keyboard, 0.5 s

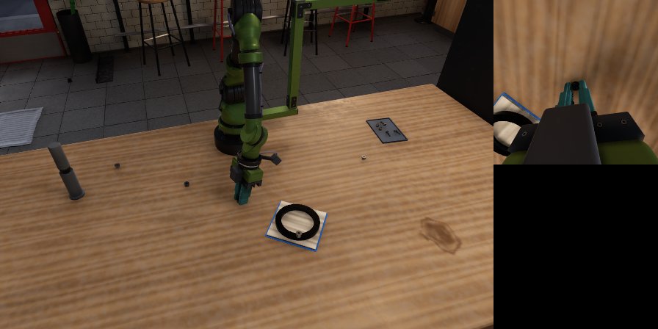R -34 767 745, -19 97 -12, -54 0 84, 15. Camera 782, -1 65 76, 100 2 0

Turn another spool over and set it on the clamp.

> d1 r16 s1 i1 e1 l1 x6
